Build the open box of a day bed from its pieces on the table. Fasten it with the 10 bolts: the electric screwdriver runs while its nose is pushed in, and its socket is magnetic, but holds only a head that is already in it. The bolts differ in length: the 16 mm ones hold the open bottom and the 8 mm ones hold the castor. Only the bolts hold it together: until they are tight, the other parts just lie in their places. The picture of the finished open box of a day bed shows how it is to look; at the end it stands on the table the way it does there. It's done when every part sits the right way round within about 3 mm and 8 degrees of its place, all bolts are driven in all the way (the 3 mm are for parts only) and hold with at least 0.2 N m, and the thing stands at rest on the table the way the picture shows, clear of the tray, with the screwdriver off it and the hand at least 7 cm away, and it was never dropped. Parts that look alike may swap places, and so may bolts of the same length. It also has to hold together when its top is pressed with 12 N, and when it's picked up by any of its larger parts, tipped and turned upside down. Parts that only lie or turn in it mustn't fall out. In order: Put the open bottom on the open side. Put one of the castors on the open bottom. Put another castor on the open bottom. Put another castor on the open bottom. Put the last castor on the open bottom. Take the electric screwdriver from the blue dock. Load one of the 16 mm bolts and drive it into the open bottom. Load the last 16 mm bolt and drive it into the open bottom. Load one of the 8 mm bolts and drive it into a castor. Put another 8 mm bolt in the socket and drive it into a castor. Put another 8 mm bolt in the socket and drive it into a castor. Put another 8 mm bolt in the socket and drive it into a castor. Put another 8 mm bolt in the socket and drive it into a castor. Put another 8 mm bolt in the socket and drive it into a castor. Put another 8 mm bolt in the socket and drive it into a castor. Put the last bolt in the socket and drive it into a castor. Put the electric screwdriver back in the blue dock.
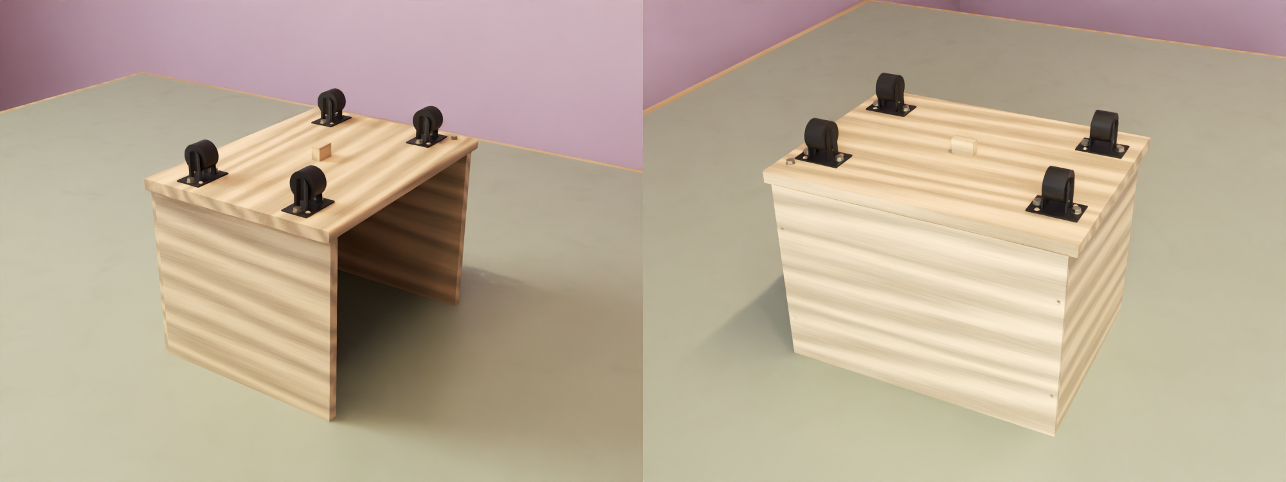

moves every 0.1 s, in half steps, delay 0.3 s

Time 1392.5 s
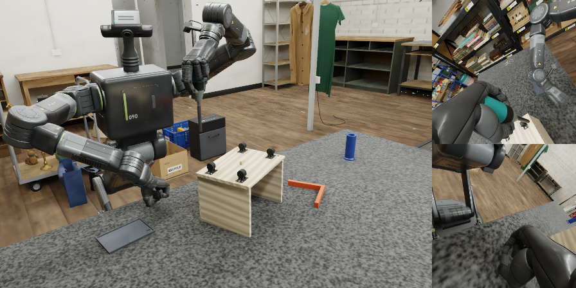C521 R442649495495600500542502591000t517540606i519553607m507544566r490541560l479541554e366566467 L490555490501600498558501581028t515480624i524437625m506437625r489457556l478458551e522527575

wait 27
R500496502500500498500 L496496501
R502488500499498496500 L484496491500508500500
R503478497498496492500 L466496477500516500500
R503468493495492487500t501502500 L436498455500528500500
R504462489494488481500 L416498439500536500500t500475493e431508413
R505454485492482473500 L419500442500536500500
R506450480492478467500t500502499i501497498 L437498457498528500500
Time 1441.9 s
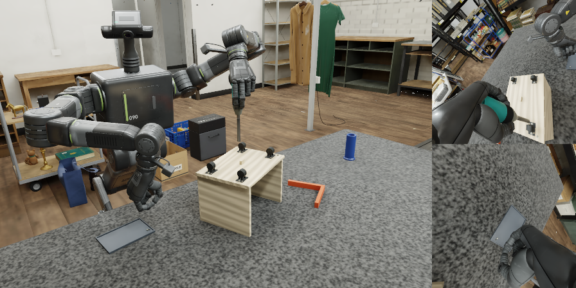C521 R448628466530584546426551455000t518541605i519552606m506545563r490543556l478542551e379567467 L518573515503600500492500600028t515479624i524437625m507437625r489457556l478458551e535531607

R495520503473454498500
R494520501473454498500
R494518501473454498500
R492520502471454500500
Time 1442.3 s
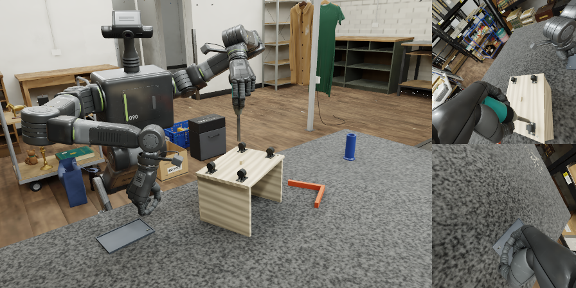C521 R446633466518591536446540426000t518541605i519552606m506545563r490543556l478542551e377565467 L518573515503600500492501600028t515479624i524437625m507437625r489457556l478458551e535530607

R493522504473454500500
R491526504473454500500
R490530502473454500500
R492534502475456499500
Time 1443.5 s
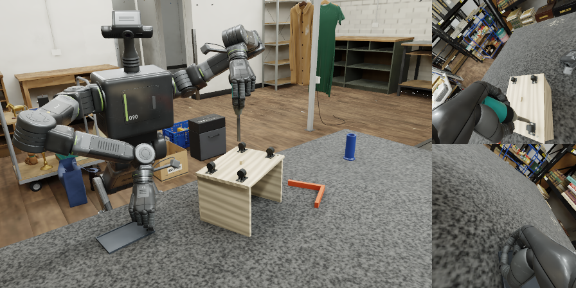C521 R442650464503600503513503401000t518541605i519552606m506545563r490543556l478542551e372570467 L518573515503600500492501600028t515479624i524437625m507437625r489457556l478458551e535530607

hold
hold
Lt500475493
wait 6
R496498499
R491498498
R487500499
R487500499
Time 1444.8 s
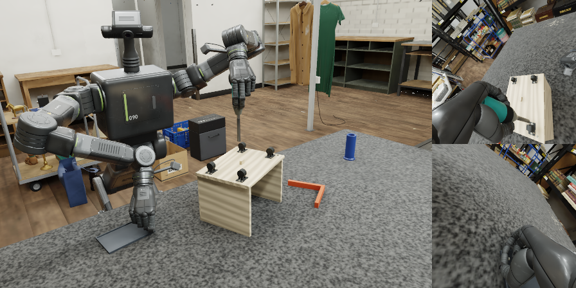C521 R442651464503600503512503401000t518541605i519552606m506545563r490543556l478542551e372571467 L518573515503600500492501600028t515479624i524437625m507437625r489457556l478458551e535530607

R487500499
R487500499
R485500499
R485500499
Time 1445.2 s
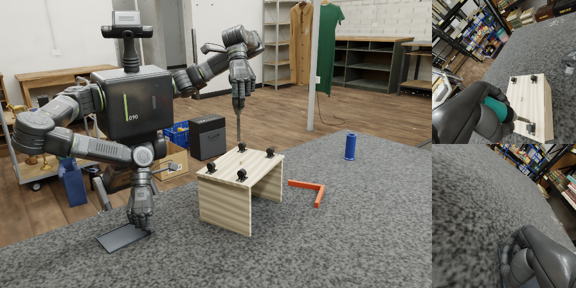C521 R441651463503600503512503401000t518541605i519552606m506545563r490543556l478542551e370571467 L518573515503600500492501600028t515479624i524437625m507437625r489457556l478458551e535530607

R485500499
R486500501
R486500501
R486502501
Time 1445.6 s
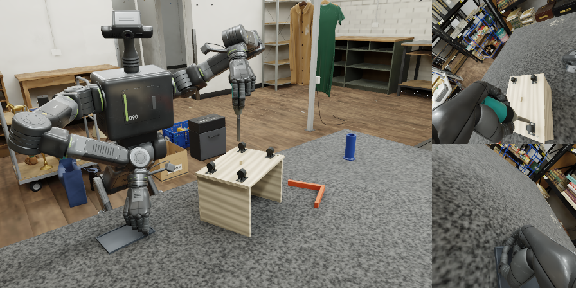C521 R438652463504600503512502401000t518541605i519552606m506545563r490543556l478542551e368571467 L518573515503600500492501600028t515479624i524437625m507437625r489457556l478458551e535530607

R485502499
R485502499
R485502499
R485502499
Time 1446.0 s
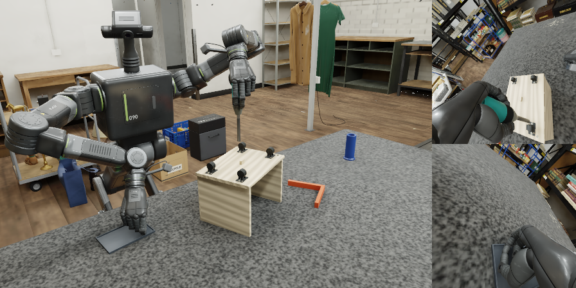C521 R436652463504600503512502401000t518541605i519552606m506545563r490543556l478542551e366571467 L518573515503600500492501600028t515479624i524437625m507437625r489457556l478458551e535530607

R485502497
R483502498
R484502500
R484500500
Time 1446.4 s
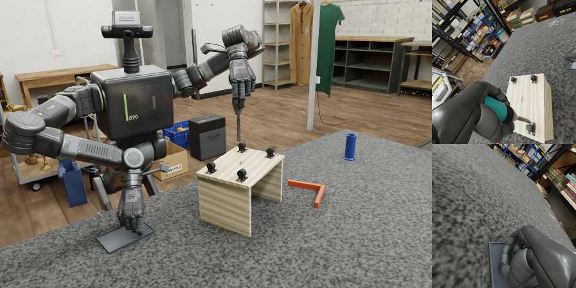C521 R434652463504600503512502401000t518541605i519552606m506545563r490543556l478542551e363571467 L518573515503600500492501600028t515479624i524437625m507437625r489457556l478458551e535530607

R485500499
R486500501
R492498502
R497494503
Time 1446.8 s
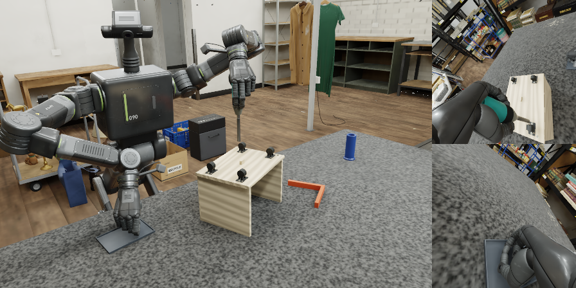C521 R431652462504600503512502401000t518541605i519552606m506545563r490543556l478542551e361570468 L518573515503600500492501600028t515479624i524437625m507437625r489457556l478458551e535530607

R502490502
R504486501
R504488501
hold
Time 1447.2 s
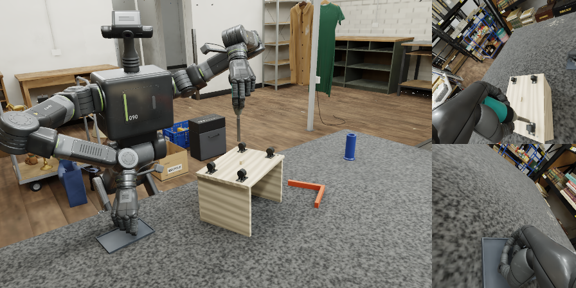C521 R430651462503600503512503401000t518541605i519552606m506545563r490543556l478542551e359570468 L518573515503600500492501600028t515479624i524437625m507437625r489457556l478458551e535530607

L498496502
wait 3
R498492502t502511494i502490495m500499502r500500501l500499501 Li498512496
R496484501t503518488i504485489e498486500
R489478498500494500500t502515490i503487491r500499502 Lt501475493
R479480497500486500500t501508495i501493496m500498503l501499504
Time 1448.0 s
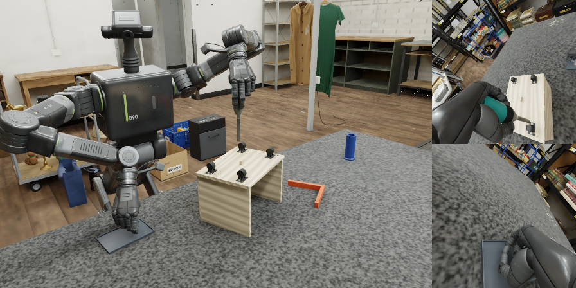C521 R431650462504600503512503401000t518541605i519552606m506545563r490543556l478542551e359569468 L518573515503600500492501600028t515479624i524437625m507437625r489457556l478458551e535530607

R470488496500480500500t500496500i499505500m500499508r500500505l501497505
R470492494500480498500t500493501i499507501m500500506r500499504l501499506 Lt500475493
R477496497500486498500m500500504
R489498498500492500500m500500502r500500502l500500503
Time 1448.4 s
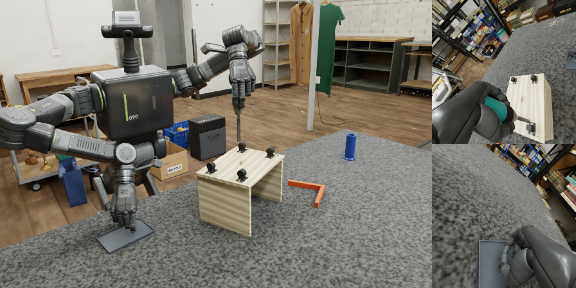C521 R429647462503600503516503401000t518542605i519552606m506544565r490542558l478541553e356567468 L518573515503600500492501600028t516479624i524437625m507437625r489457556l478458551e535530607

Rm500500502r500500502
R500498500m500500502
Rm500501502r500500502
hold
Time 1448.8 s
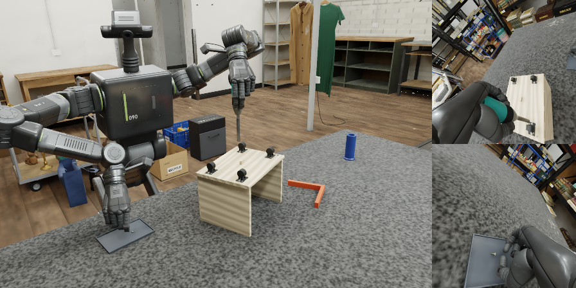C521 R425646461504600503526502403000t518535606i518558607m507543572r490541562l479539559e349566470 L518573515504600500492501600028t515479624i524437625m507437625r489457556l478458551e535530607

Rr500500502
hold
Rr500499501
hold
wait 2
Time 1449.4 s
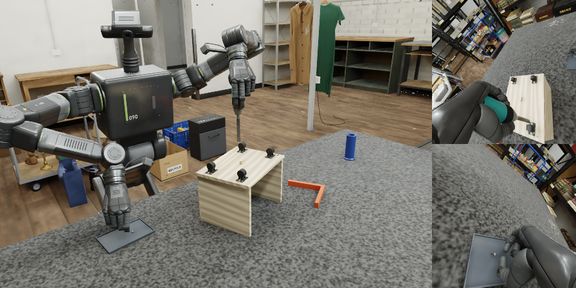C521 R425646460503600504526503404002t518535606i518559607m507544574r490540566l479539560e349566470 L518573515503600500492501600028t515479624i524437625m507437625r489457556l478458551e535530607

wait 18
Lt499475493
hold
hold
hold
hold
hold
hold
hold
hold
hold
hold
R500500502500496500500
R505504503500488500500
R511508504500480500500
R515510505500470500500
R515512505500468500500
R512512506500472498500
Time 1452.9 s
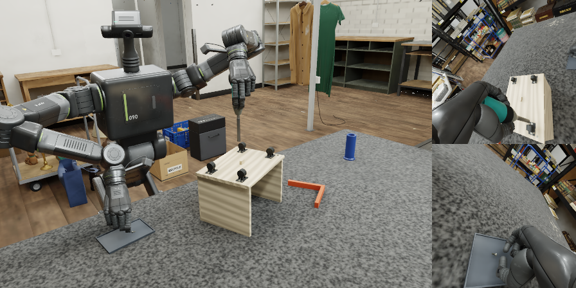C521 R425647460503600504531503405002t518535606i518559607m507544574r490540566l479539560e349566470 L518573515503600500492501600028t515479624i524437625m507437625r489457556l478458551e535530607

R507514505500482498500
R503514503
R500512502
hold
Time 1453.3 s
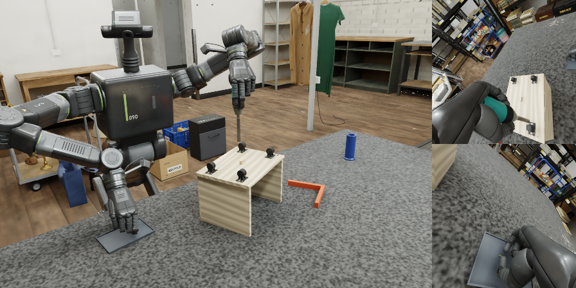C521 R428650461502600504548503412002t518535606i518559607m507544574r490540566l479539560e348567470 L518573515503600500492501600028t515479624i524437625m507437625r489457556l478458551e535530607

R500500500500500500500
hold
hold
hold
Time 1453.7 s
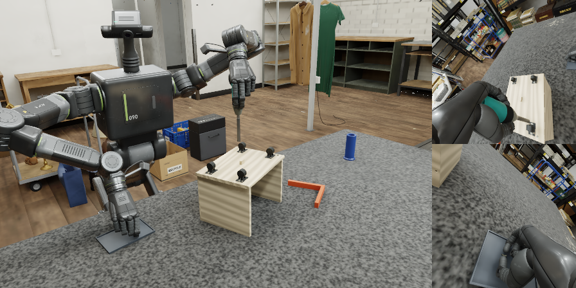C521 R428652461503600504550502413002t518535606i518559607m507544574r490540566l479539560e348568470 L518573515503600500492501600028t515479624i524437625m507437625r489457556l478458551e535530607

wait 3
R500500502
Rt500504500i501496500
hold
Rt500504500i500496501
Ri500496501
Rt500502500i500496500
Rt499503500
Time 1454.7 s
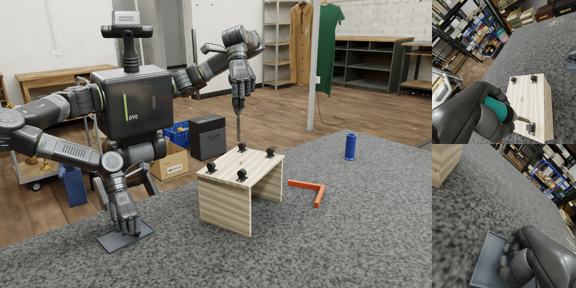C521 R429652461502600504550502413000t518537606i519556607m507544574r490540566l479539560e348568470 L518573515504600500492501600028t515479624i524437625m507437625r489457556l478458551e535530607

Rt500501500i500499500
Rt500501499i500498499m500500499r500500499l500500499
Rt501502498i501497498m500500497r500500497l500500498
Ri501496498l501500497e483534506
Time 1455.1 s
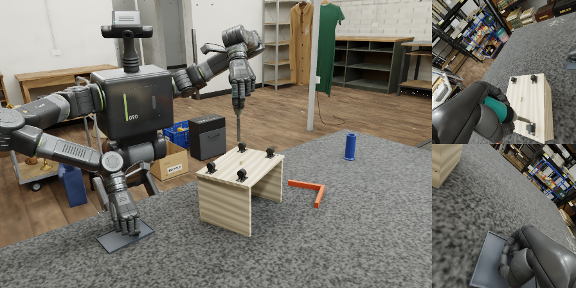C521 R429652461503600504550502413000t518540607i519553608m507544574r490540566l479539560e348568470 L518573515503600500492501600028t515479624i524437625m507437625r489457556l478458551e535530607

Rm500500497r500500497
Rt500503499m500500497r500500497l501501497
Rm500500497
Rm500500497r499501498
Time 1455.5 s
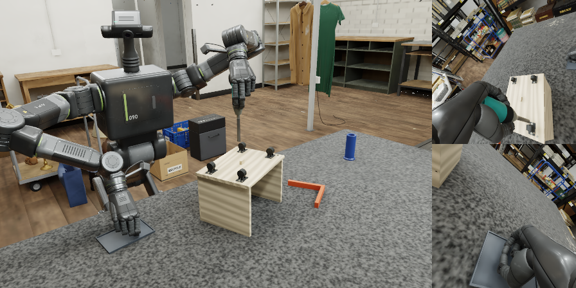C521 R429652461502600504550502413000t518540606i519552608m507544572r491540564l479539558e348569470 L518573515503600500492501600028t515479624i524437625m507437625r489457556l478458551e535530607

Rm500500497r499501498l500501499
hold
R498498502r500501499l500501499
R498494502
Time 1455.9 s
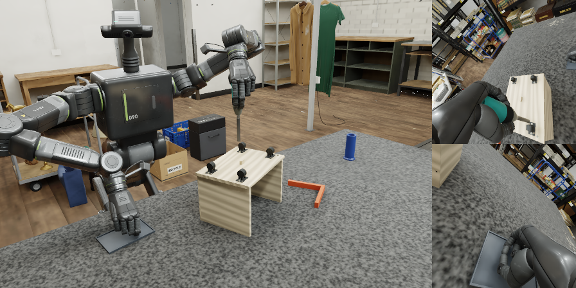C521 R429652461502600504550502413000t518539606i519552608m507544568r490540561l479540555e346572471 L518573515503600500492501600028t515479624i524437625m507437625r489457556l478458551e535530607

R498486502
R498478502
R498476502
hold
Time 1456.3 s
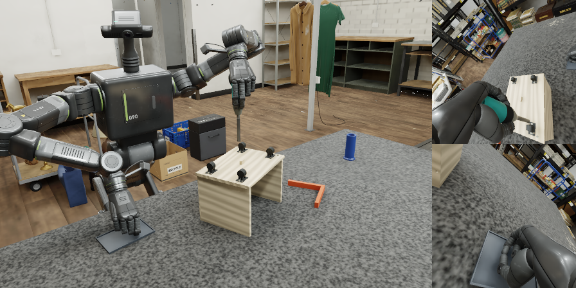C521 R429652461502600504550503413000t518540606i519552608m507544566r490542559l479541554e346572471 L518573515503600500492500600028t515479624i524437625m507437625r489457556l478458551e535530607

hold
R500498502
hold
hold
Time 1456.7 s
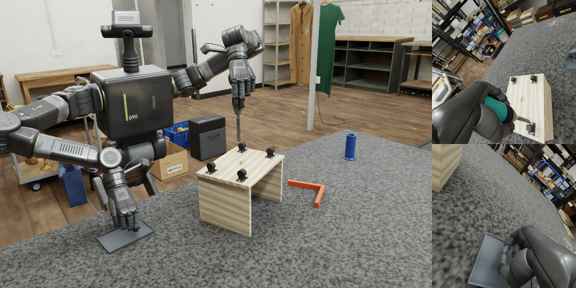C521 R429649461502600504550503413000t518540606i519552608m507544566r490542559l479541554e345571471 L518573515504600500492501600028t515479624i524437625m507437625r489457556l478458551e535530607

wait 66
Rt501502499
hold
hold
hold
hold
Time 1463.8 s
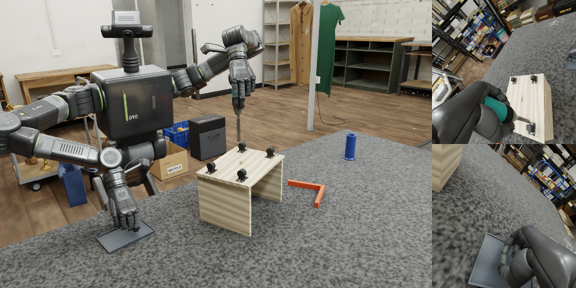C521 R429649461502600504550503413000t518539606i519552608m507544566r490542559l479541554e345571471 L518573515503600500492501600028t515479624i524437625m507437625r489457556l478458551e535530607

hold
hold
hold
hold
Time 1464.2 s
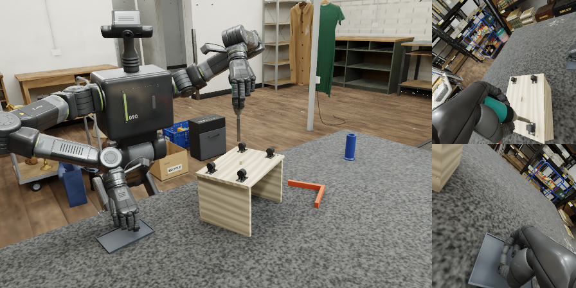C521 R429649461502600504550503413000t519539607i519552608m507544566r490542559l479541554e345571471 L518573515503600500492501600028t515479624i524437625m507437625r489457556l478458551e535530607

hold
R498500500
R500504500
R500508500
R498508502
R498510502
R498510502
R500508502
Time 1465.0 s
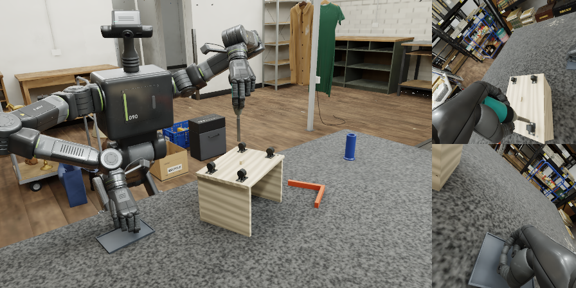C521 R429650461502600504550503413000t519539607i519552608m507544566r490542559l479541554e346571471 L518573515504600500492501600028t515479624i524437625m507437625r489457556l478458551e535530607

hold
R498500500
hold
Lm499509497
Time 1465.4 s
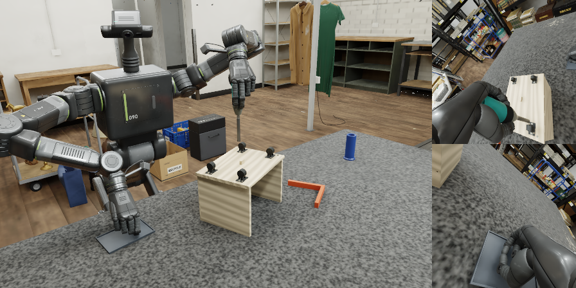C521 R429652461502600504550503413000t519539607i519552608m507544566r490542559l479541554e346572471 L518573515504600500492501600028t515479624i524437625m507437625r489457556l478458551e535530607

hold
Rt500502499
Rt500501499i500499499
Rt500499500i500501500
hold
Rt500498500i500502500
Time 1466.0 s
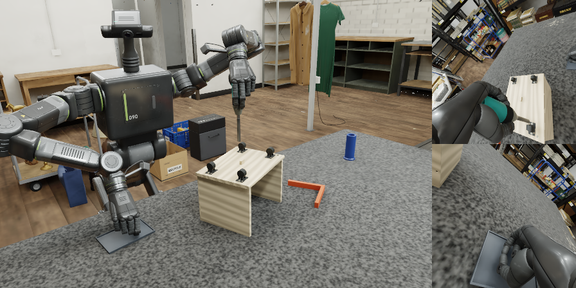C521 R429652461502600504550503413000t519539606i519552608m507544566r490542559l479541554e346572471 L518573515503600500492501600028t515479624i524437625m506437625r489457556l478458551e535530607

Rt500497500i500503500
Rt500495500i499506500
Rt500498500i499506501
hold
